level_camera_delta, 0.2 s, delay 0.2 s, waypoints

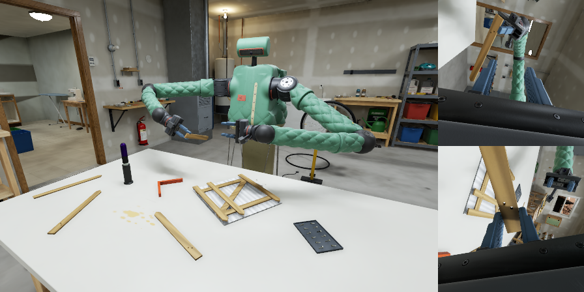R -172 294 1106, 79 44 -43, 52 -85 9, 26. L 24 243 1029, -87 0 49, 0 -100 0, 46. Base. Camera 539, 0 31 95, 100 0 0

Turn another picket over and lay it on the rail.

R531474466502506473474 L488500506500500500500
